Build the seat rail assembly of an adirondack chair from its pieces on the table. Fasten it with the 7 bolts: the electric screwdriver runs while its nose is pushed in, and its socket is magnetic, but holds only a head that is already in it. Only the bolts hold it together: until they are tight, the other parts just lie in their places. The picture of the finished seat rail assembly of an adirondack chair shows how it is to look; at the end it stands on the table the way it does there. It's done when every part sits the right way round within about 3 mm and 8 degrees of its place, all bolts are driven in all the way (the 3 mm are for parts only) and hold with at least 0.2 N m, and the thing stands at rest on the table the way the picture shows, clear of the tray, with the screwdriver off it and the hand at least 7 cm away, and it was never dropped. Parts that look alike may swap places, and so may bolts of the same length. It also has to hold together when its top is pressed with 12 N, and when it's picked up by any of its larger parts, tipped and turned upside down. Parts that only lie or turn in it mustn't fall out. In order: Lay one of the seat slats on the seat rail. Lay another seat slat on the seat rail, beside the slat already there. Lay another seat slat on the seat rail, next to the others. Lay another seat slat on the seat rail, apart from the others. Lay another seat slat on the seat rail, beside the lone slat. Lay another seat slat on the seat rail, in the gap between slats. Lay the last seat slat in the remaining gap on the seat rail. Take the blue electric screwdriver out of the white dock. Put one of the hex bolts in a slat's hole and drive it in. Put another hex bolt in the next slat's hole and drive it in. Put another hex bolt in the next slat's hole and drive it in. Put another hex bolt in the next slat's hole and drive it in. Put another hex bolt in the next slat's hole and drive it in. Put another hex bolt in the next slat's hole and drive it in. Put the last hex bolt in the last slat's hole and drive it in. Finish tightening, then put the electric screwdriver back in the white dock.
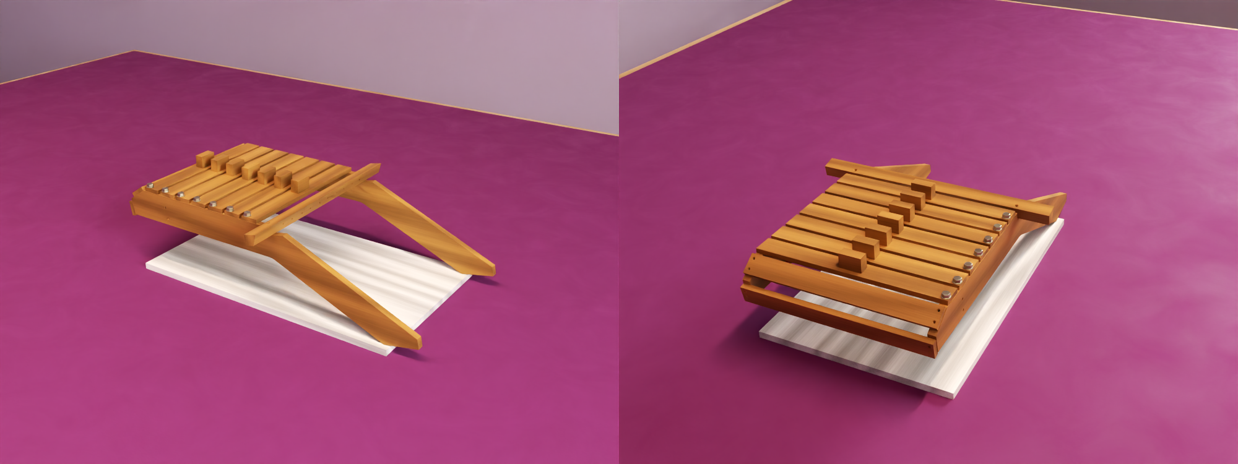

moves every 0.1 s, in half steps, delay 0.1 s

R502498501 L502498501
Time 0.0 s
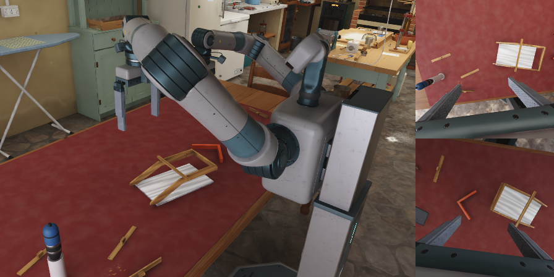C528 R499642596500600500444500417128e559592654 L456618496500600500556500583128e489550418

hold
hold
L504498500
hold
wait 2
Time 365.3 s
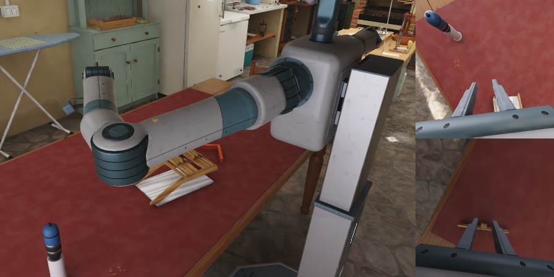C528 R629702695500600500402500519038e677577654 L433648477500600500436500577042e465589399

L500498496
R501498498
hold
hold
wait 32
R501508503
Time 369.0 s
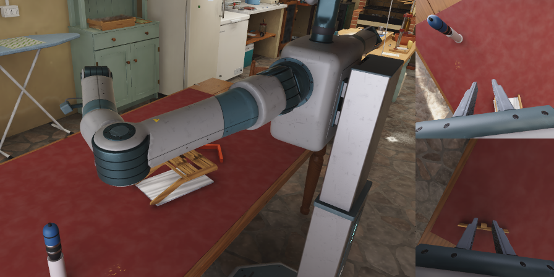C528 R630702695500600500402500519038e677577654 L432648476499600499436500577039e466588399

R501520507
R502526512
R501524513
R504516517
R506508518
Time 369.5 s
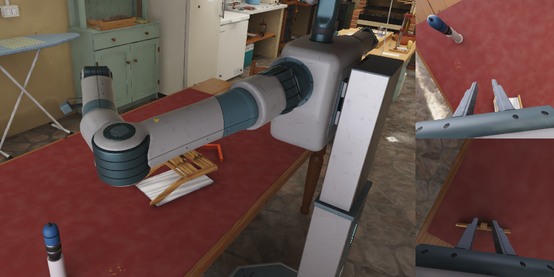C528 R630706697500600500402500519038e674579656 L432648476499600499436500577039e466588399

R507502520
R505500519
R506498522
R504498521
R506498518
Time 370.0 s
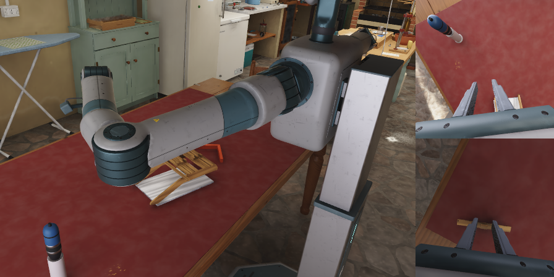C528 R631707702500600500402500519038e673580657 L432648476499600499436500577039e466588399

hold
hold
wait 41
R501500498
R499502497
R499504497
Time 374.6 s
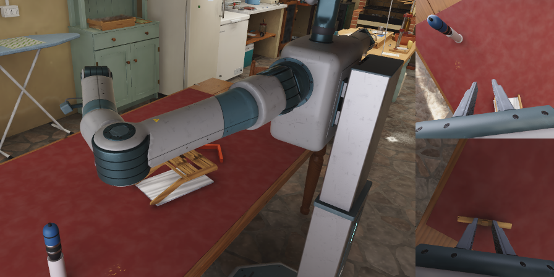C528 R631707704500600500402500519038e672581658 L432648476499600499436500577039e466588399

R501502498500500500473
R501500498
hold
R499500497
hold
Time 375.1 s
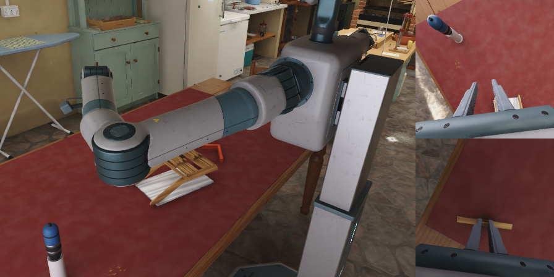C528 R631707704500600500402500519017e671581658 L432648476499600499436500577039e466588399

R501500498500500500493
R501500498500500500504
R500486496
R497464492500498500500
R481442477500488500500
R461428453500476500500
R435434427500464500500
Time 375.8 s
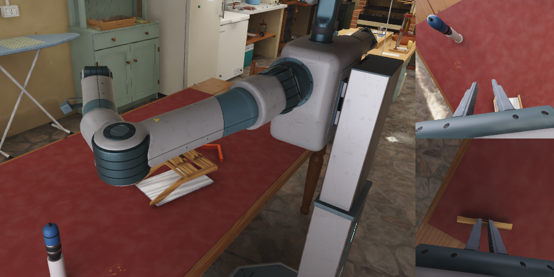C528 R629702702500600500401500516017e674579656 L432648476499600499436500577039e466588399

R417450409500456500500
R404466397499452502500
R400476393499450502500
R396482391497448501500
R397486394497448501500
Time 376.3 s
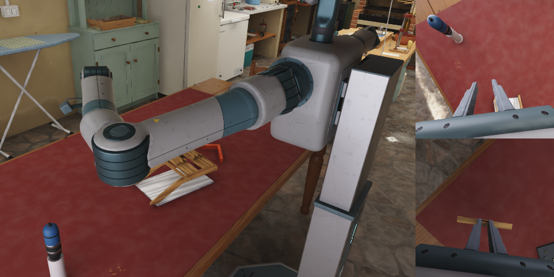C528 R611693683500600501401500484017e676577655 L432648476499600499436500577039e466588399

R395486393500448500500
R395484393500450500500
R396482391500448500500
R400482393497448501500
R402482392499448502500e412536539
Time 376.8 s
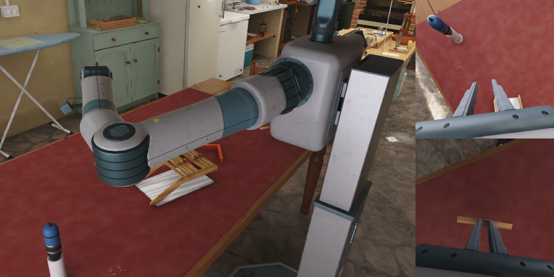C528 R590690661500600500414501449017e666582661 L432648476499600499436500577039e466588399

R403484390499450502500
R401484389500450500500
R401484394498448499500
R401486395500448500500
R398484397500448500500e352540527
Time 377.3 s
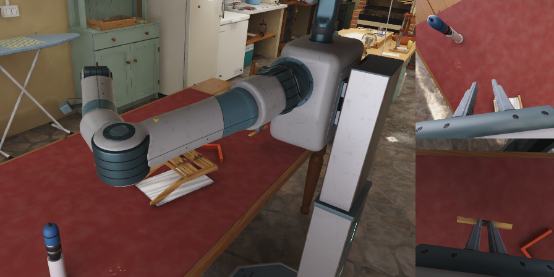C528 R569687640500600500438500422017e646591669 L432648476499600499436500577039e466588399

R399486395500448500500
R401486394500448500500
R404486393498448499500
R402484392499448502500
R401484389499450502500e327522477
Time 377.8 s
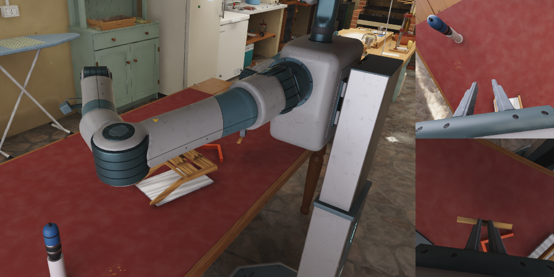C528 R548685618501600500470500405017e614599673 L432648476499600499436500577039e466588399

R401482389499450502500
R401482389499448502500
R400482391499448502500
R400484393499448502500
R400486397500448500500
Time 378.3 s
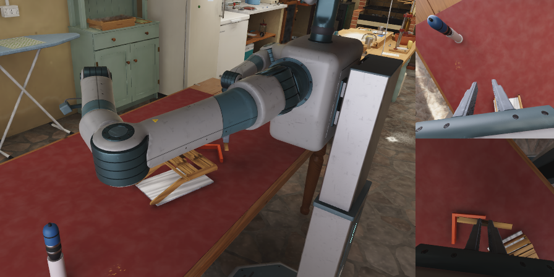C528 R527682596500600500507500400017e579603666 L432648476499600499436500577039e466588399

R402486398500448500500
R401484400499448502500
R405484401499450502500
R408488405499450502500
R413496412499454502500
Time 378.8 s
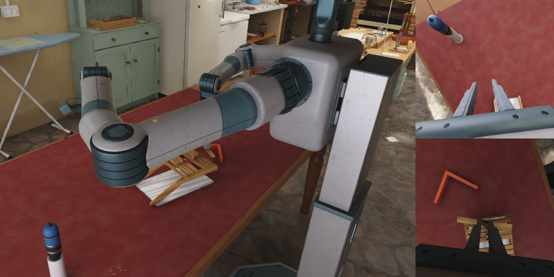C528 R506679575501600500542500409017e550602650 L432648476499600499436500577039e466588399

R423506420499458502500
R440520436499468502500
R460532455499478502500
R479530474
hold
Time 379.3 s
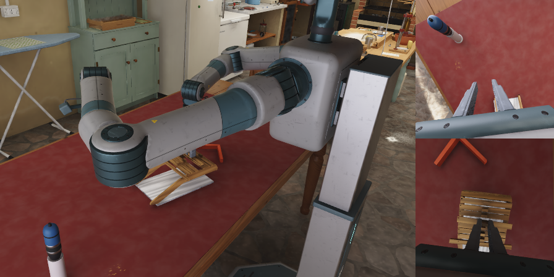C528 R492682561501600500563499422017e534603635 L432648476499600499436500577039e466588399

hold
hold
R502500501
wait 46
R502506505500498500500
R502516510
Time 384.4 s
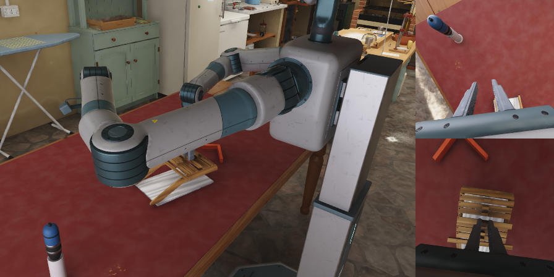C528 R491684560500600500564500423017e533604633 L432648476499600499436500577039e466588399

R504520510
R503518508
R503510503
R502504501
hold
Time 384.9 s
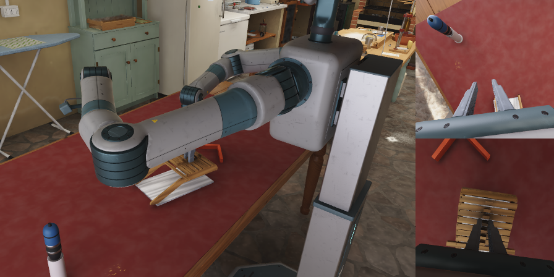C528 R491688562500600500564500424017e534606634 L432648476499600499436500577039e466588399

hold
hold
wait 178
R502500501500500500515 L502498496500496500503
R504502502500500500510 L495496481500484500500
R504496500 L487494458500466500507
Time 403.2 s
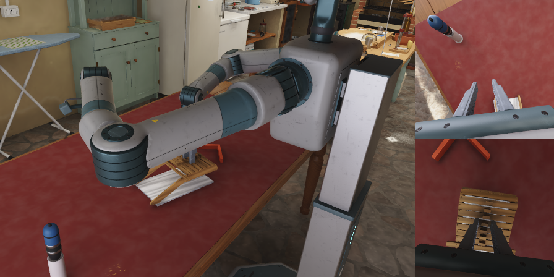C528 R491688562500600500564500424028e534606634 L432648476499600499435500576039e466588399

R504476500 L476492427502446501500
R507454505 L469492404502430501505
R514428519500504500500 L464492389502418501500
R528418538500508500500 L462494384500414500504
R544424566500514500505 L461492382500412500500
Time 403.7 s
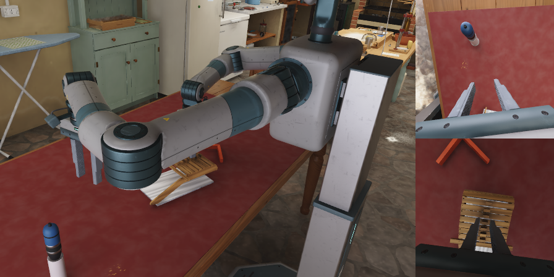C528 R493680563500600500564500423027e534602635 L425647459500600500409500542056e473583390

R560438590500520500503 L462490384499412502505
R568452607500522500500 L463488387499414502500
R570458612500524500500 L463488391499416502504
R570462612501526498500 L465494392500420500500
R570464612501526498503 L466502399500428500500
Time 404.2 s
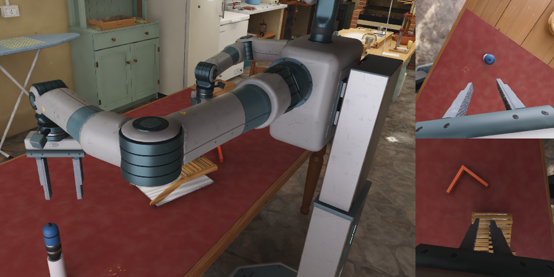C528 R504669582499600500552500415030e549594651 L417645436500600500402500482065e483576382

R571464614501526498500 L476512418499444502500
R571462614501524498500 L485516442497460501500
R572464613501524498500 L495512470
R569466609500524500503 L499504487497490501504
R569468609500526500500e625468544
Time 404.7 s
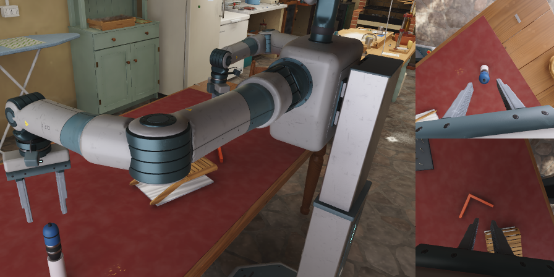C528 R518661605500600500536500407036e573588666 L413648422500600500413500450065e486573379

R570466612500526500500 Le497506501
R572464613501526498500
R577462612501526498500 L503496499500500500504
R577468612501526498500
R575470612500526500503 L504500502500500500497
